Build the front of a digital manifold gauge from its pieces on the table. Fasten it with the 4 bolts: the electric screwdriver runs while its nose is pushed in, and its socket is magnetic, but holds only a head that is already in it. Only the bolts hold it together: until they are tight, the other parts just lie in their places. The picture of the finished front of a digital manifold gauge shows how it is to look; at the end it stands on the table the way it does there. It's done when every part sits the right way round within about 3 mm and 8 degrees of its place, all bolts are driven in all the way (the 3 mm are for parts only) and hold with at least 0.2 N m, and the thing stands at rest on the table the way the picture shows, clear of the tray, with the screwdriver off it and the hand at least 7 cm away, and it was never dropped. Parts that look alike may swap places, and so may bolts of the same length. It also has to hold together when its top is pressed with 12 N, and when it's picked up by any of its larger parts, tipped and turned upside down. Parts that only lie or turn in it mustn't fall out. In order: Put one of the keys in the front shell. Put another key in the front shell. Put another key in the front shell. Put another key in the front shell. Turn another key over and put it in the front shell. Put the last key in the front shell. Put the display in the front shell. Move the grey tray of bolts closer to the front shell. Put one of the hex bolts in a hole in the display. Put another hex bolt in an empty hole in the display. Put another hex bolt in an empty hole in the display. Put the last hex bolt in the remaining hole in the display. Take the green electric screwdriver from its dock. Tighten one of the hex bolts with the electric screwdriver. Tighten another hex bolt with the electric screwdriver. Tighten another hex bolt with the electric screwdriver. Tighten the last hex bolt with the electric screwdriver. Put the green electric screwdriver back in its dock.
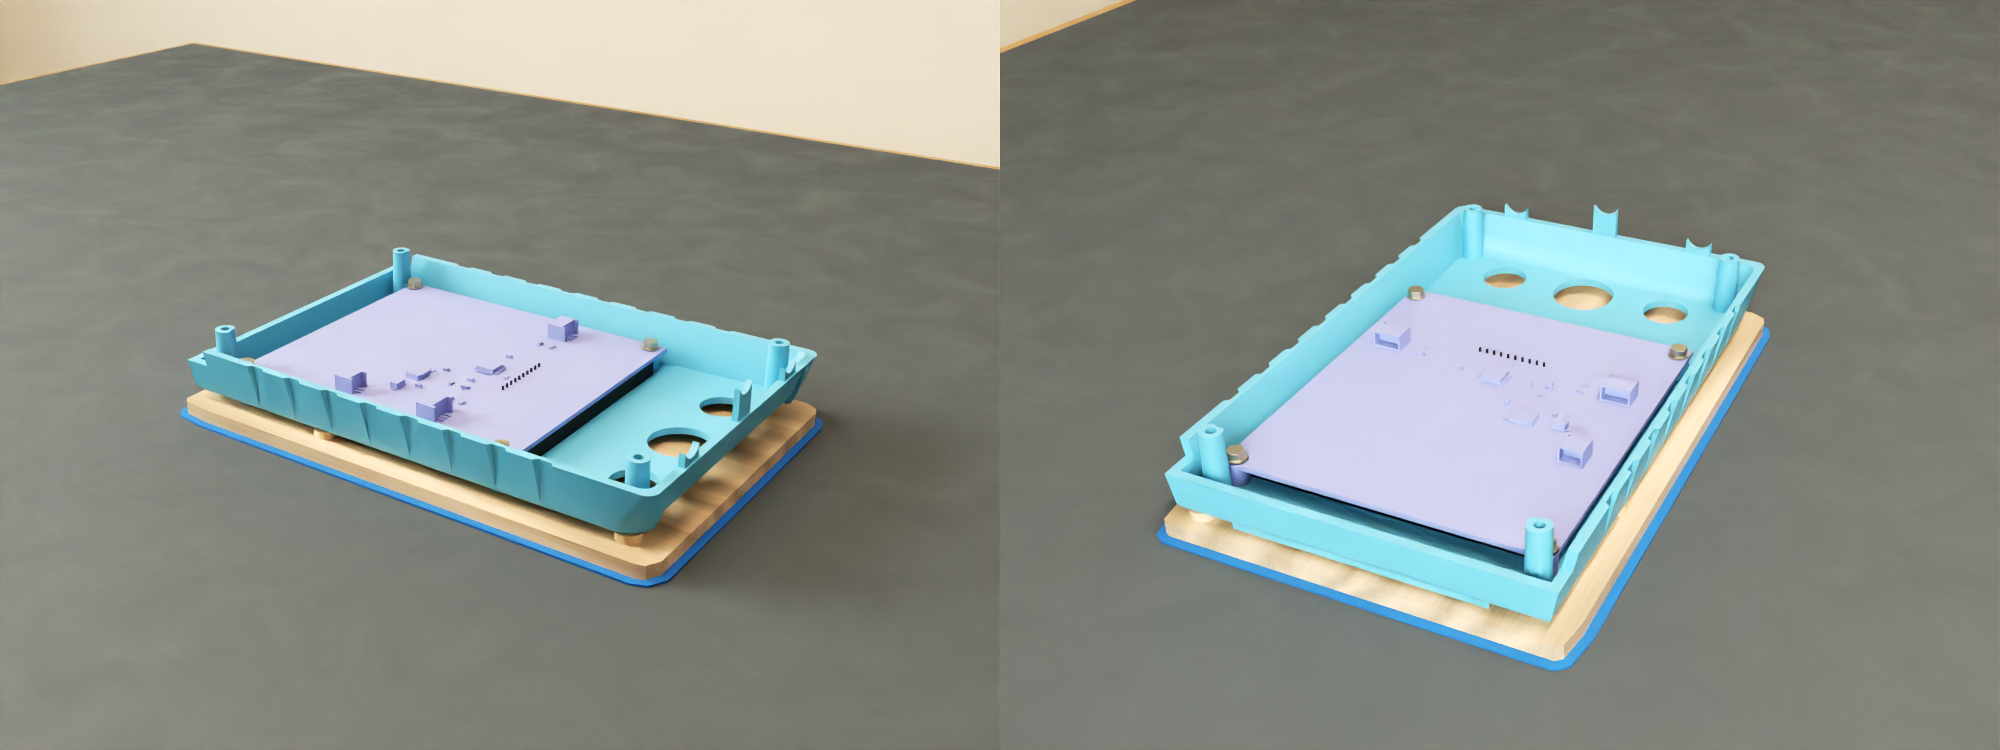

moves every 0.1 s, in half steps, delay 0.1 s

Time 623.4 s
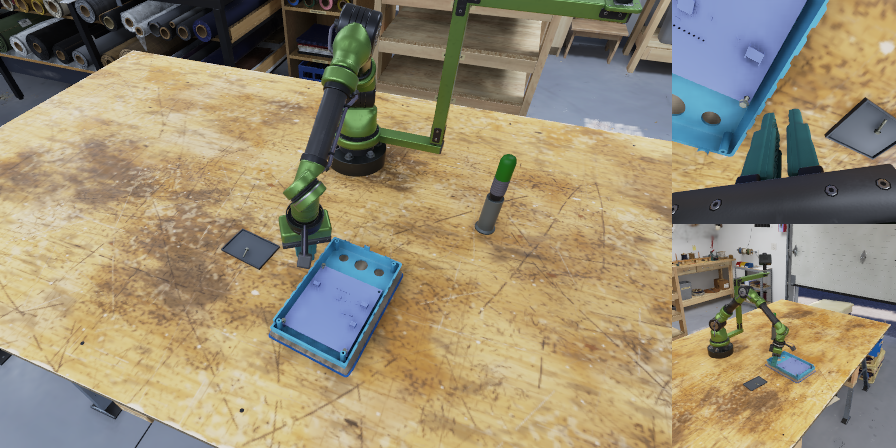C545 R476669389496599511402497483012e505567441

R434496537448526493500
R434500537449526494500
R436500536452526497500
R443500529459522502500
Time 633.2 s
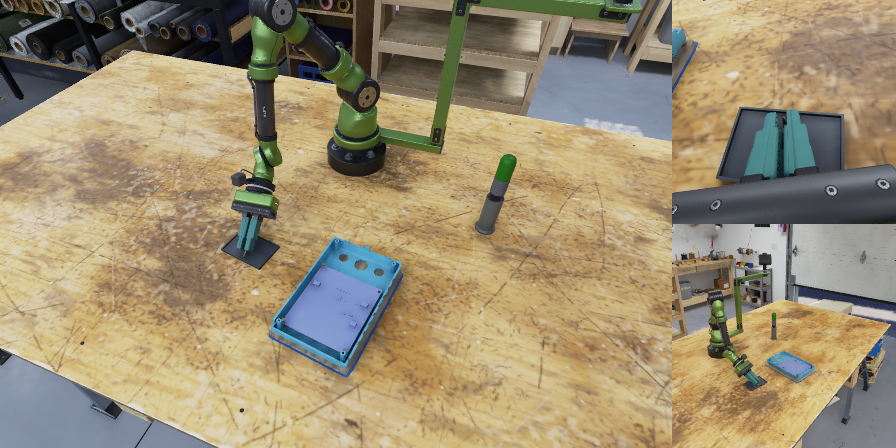C545 R443677399478557421404500526008e467570462

R504470499501494499500
R516452494508480501500
R526444490514466501500
R533458489517456504500e520474547
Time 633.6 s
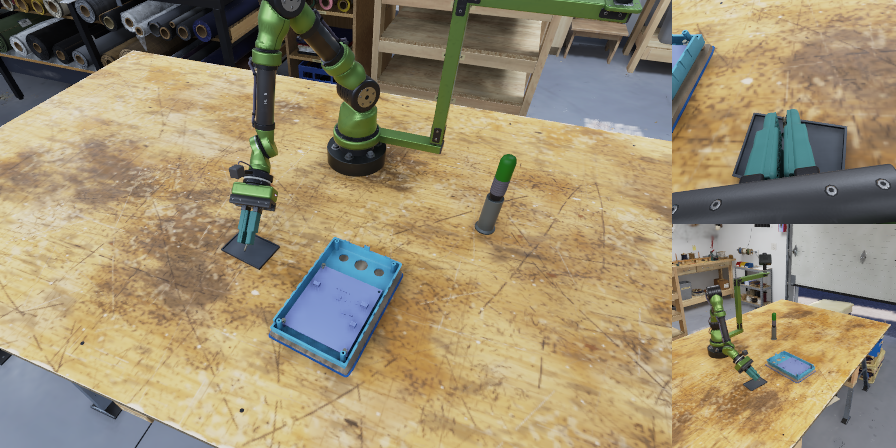C545 R446670398486560421401499517008e471565466

R533476489520452504500
R533486486520452504500
R536490487521448505500e520496477
R542494487522442507500
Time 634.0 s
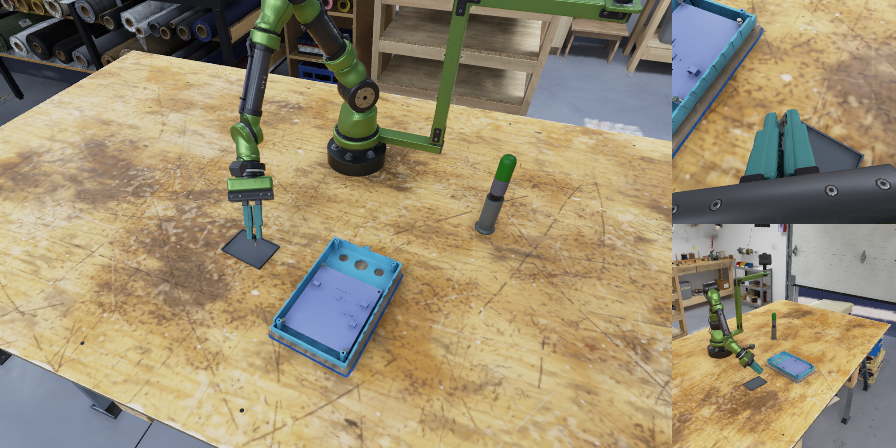C545 R453665395510570430402496482008e474561473

R548496484524438508500
R549498483525434513500
R551496482523432517500
R551496482520430520500
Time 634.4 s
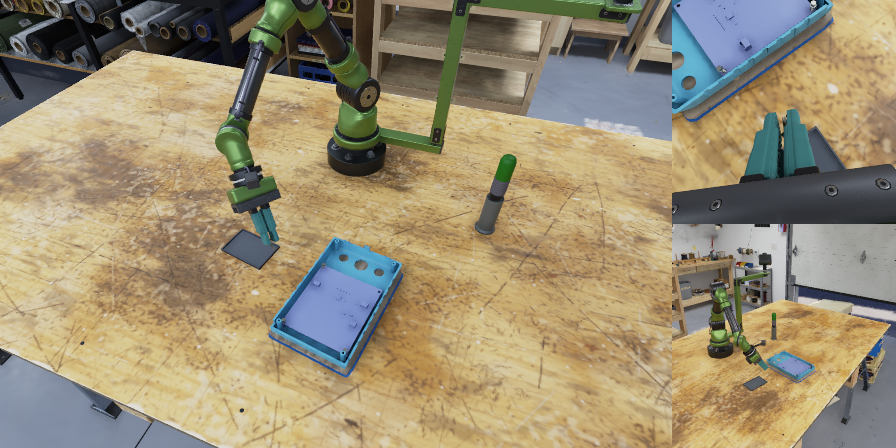C545 R463663391532582453421496439008e478562464

R551498482519430521500
R549498483516430524500
R551498482513430526500
R552498480508432527500
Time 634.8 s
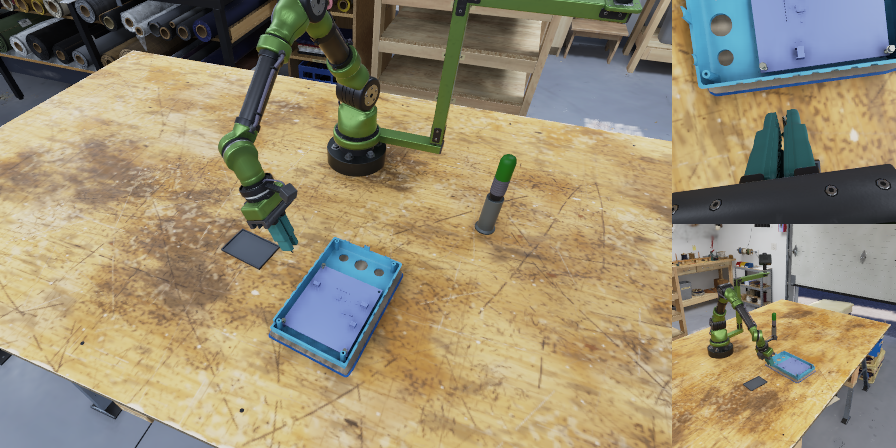C545 R474663388534592482462496408008e482564455

R552500480504432529500
R551500479501430528500
R551500479497430527500
R549500480494432527500
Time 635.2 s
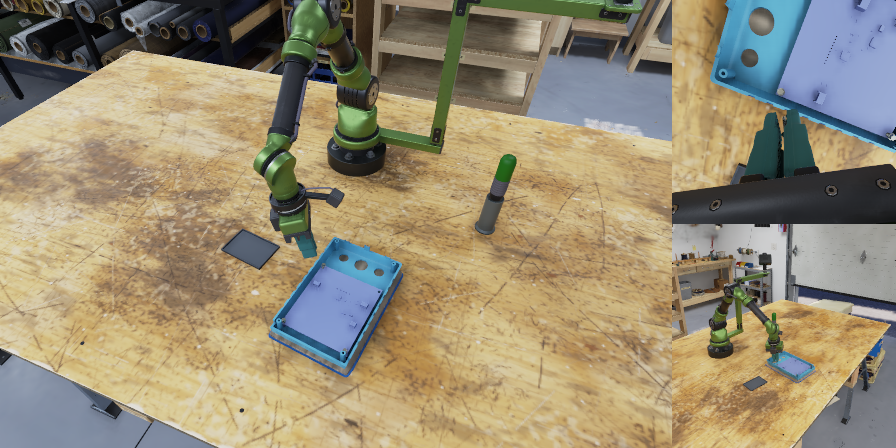C545 R484663383518598498513496401008e489565449

R548500482490432525500
R549500480487432525500
R549500480483432523500
R549500483480432520500
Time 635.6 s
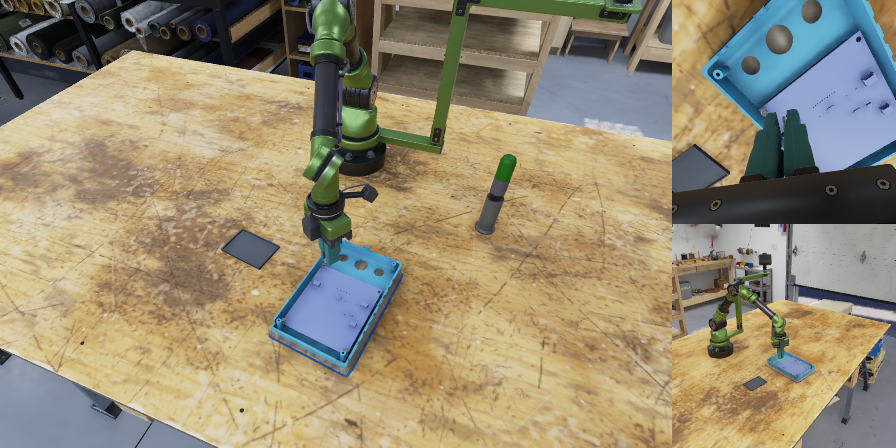C545 R496663378499600493565495424008e498563448

R549500483478432517500
R549500480476432516500
R551502482475432511500
R551502482474432510500
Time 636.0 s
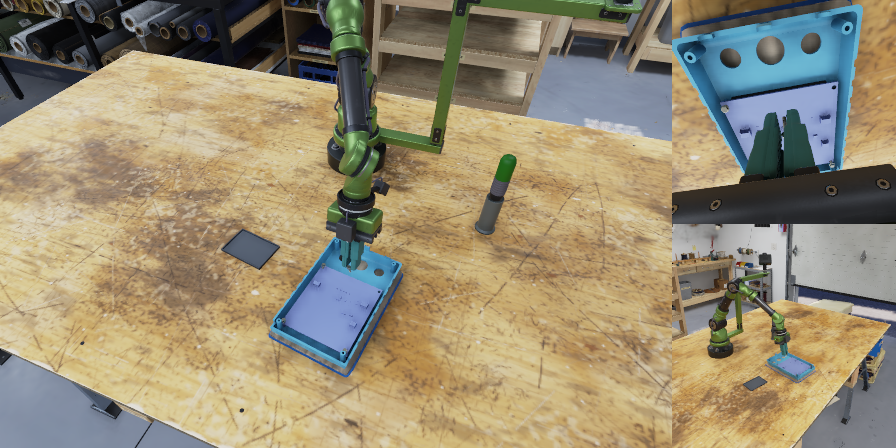C545 R505663375495597477592495461008e501561450

R549504480473432508500
R549504480474434507500
R538514485480450504500
R523528490487468501500
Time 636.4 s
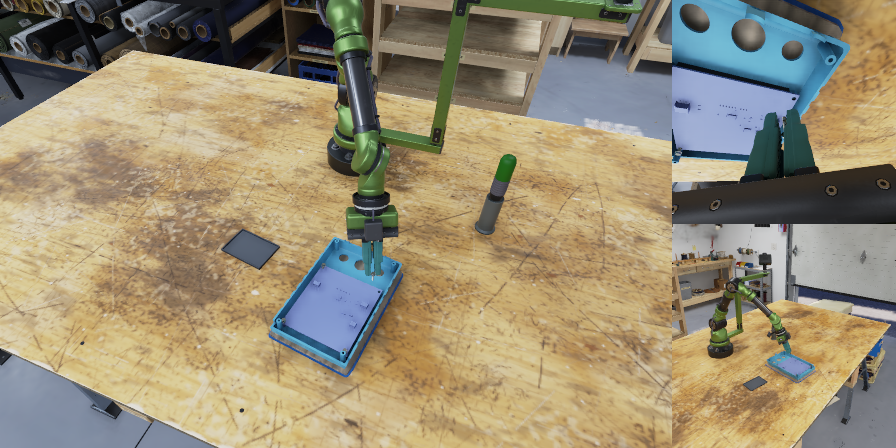C545 R516664371506591458599499513008e499561451

R512532495494484500500
R504526499
R501514499
R500506500
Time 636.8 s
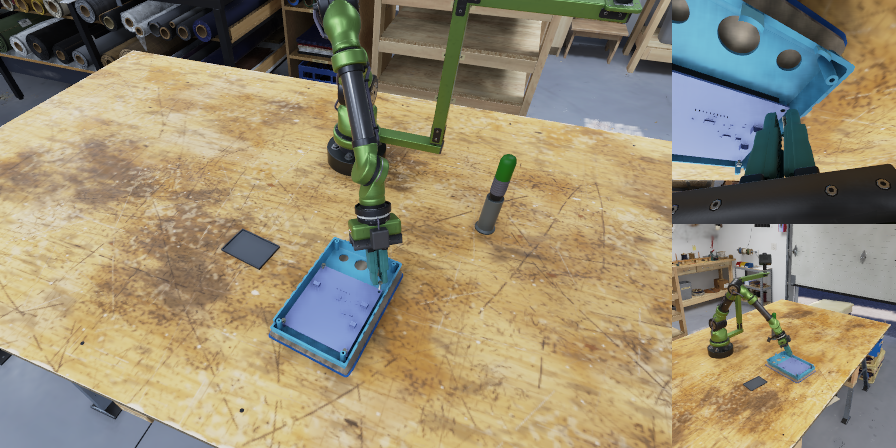C545 R518670370510590456598499520008e499563448

hold
hold
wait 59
R500502500
R499506501
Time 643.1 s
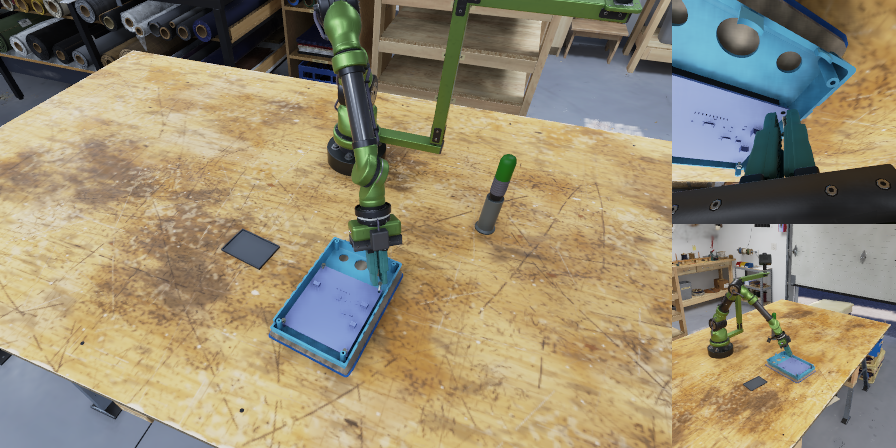C545 R518670370510590456598499519008e499563448

R499508501499498499500
R500508500
hold
R500502500
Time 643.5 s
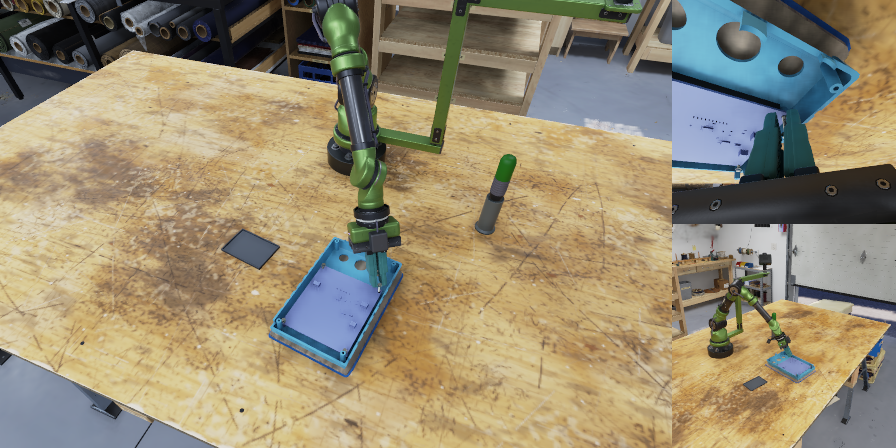C545 R518672370511589456598498520008e498564447

hold
R499502499
hold
R500500497
R500500500
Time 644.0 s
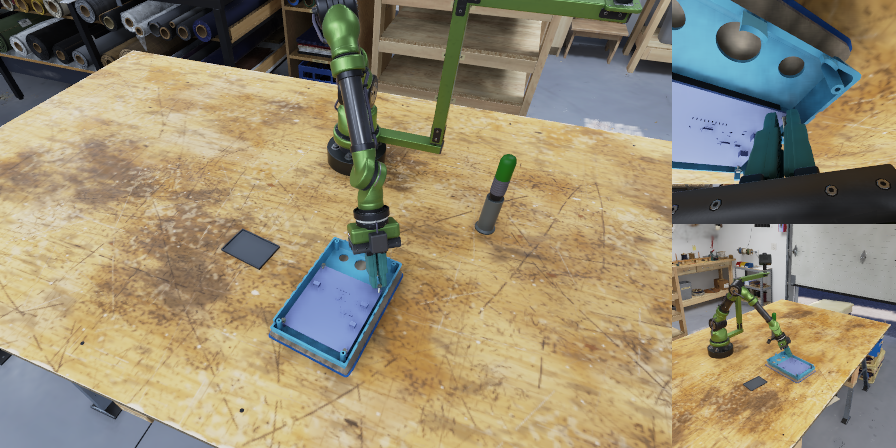C545 R518672370511589456598498520008e498564447

hold
hold
R500500503
hold
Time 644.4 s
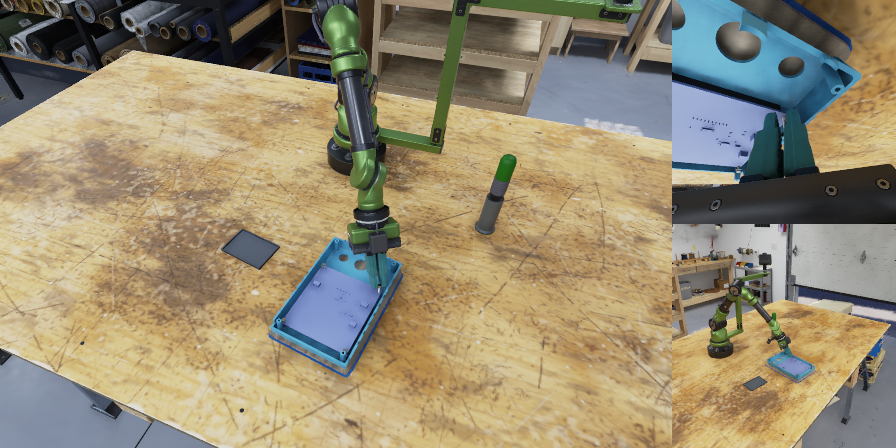C545 R518672370511589456598498520008e498564447

hold
R500502500
hold
R500504500
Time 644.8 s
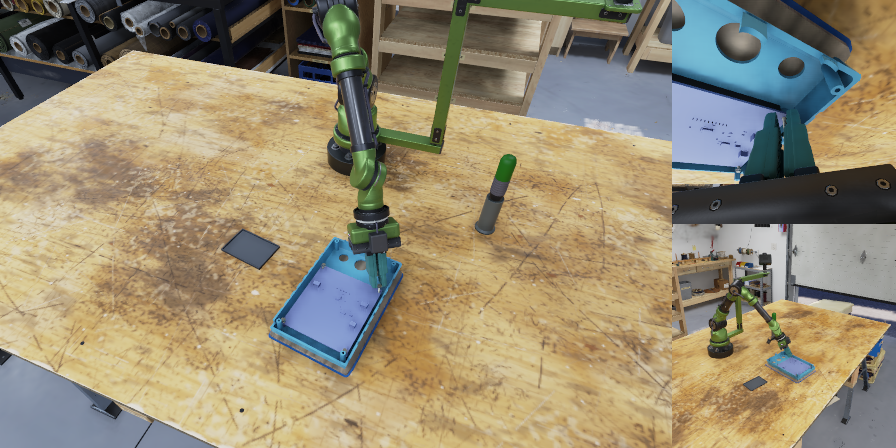C545 R518672370511589456598498520008e498564447

hold
hold
hold
hold
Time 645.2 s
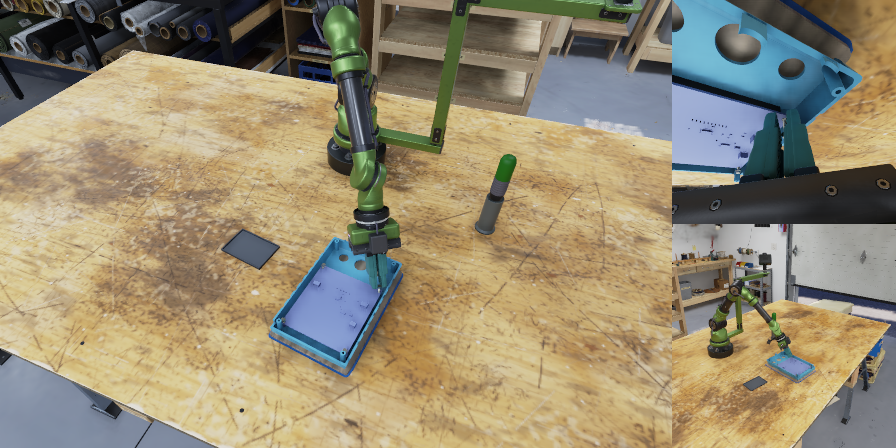C545 R518672370511589456598498520008e498564446

hold
hold
hold
hold
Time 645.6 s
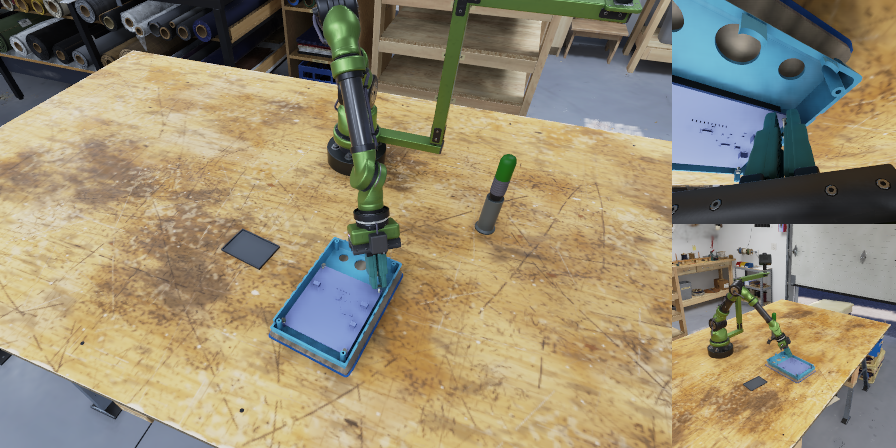C545 R518672370511589456598498520008e498564446

hold
hold
hold
hold
hold
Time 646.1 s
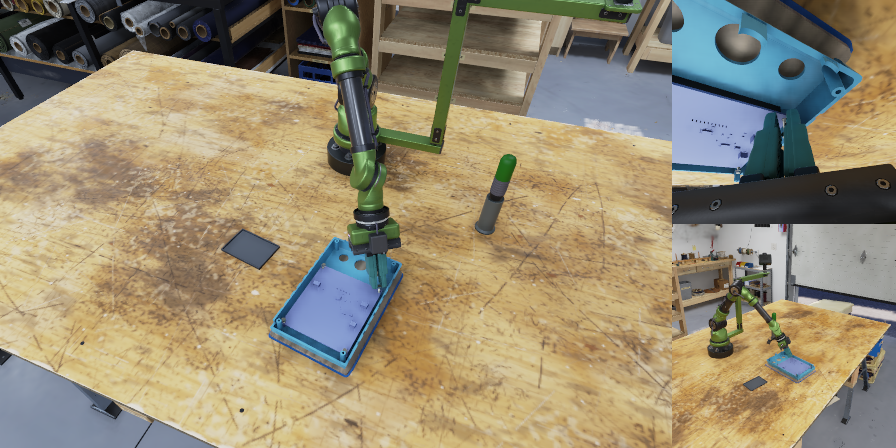C545 R518672370511589456598498520008e498564446

hold
hold
hold
hold
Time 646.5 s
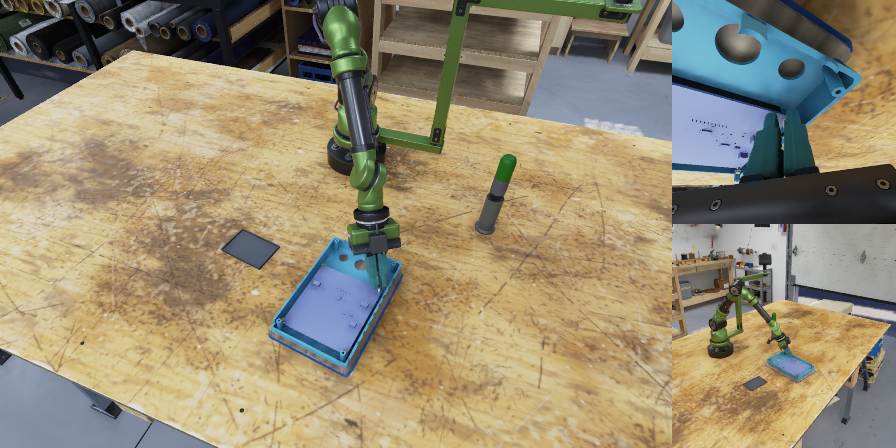C545 R518672370511589456598498520008e498564446

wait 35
R500500500500500500504
hold
hold
hold
hold
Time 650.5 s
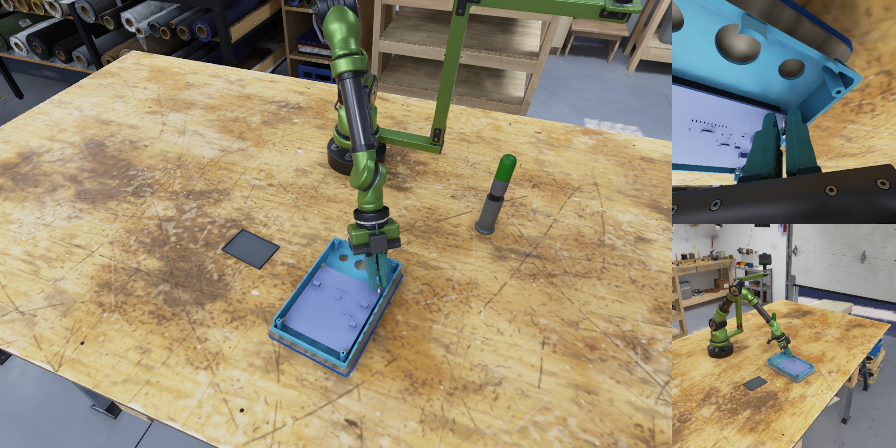C545 R518673370511589456598498520012e498564446

hold
hold
hold
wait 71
R500496500
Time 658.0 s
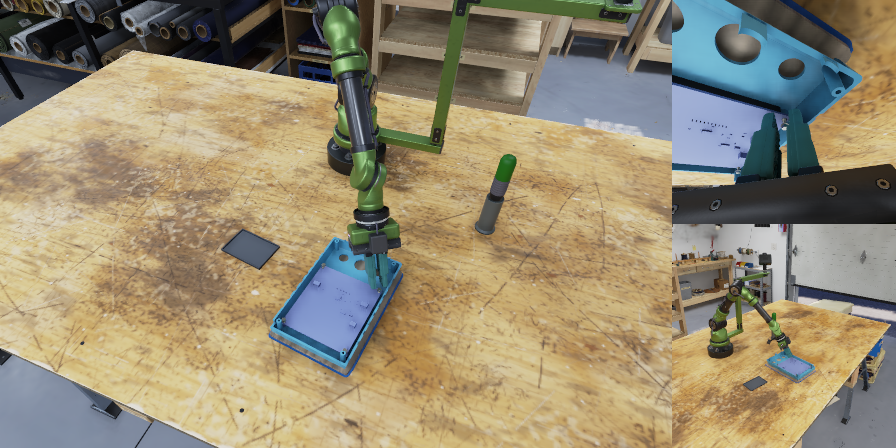C545 R518672370511589456598498520012e498564446

R500486500
R500468500
R500446500
R504430502501498501500
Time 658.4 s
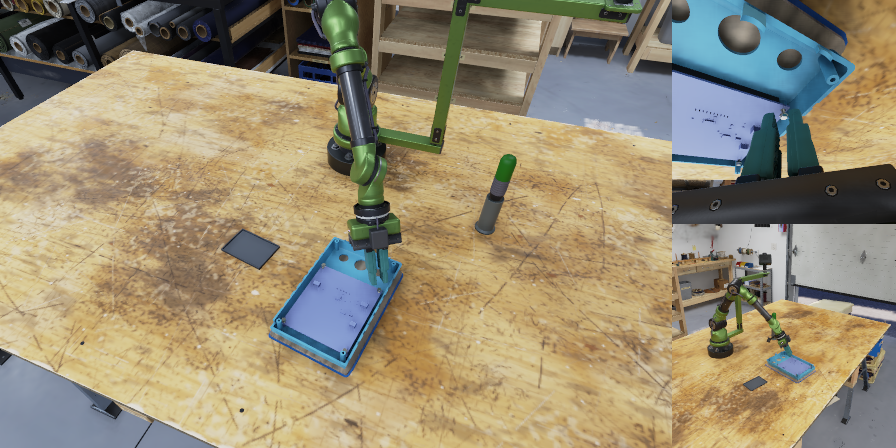C545 R518666370511589456598498520012e497562451

R510422505504492502500
R520426514507482502540
R535436525511468506540
R546450531515458508540
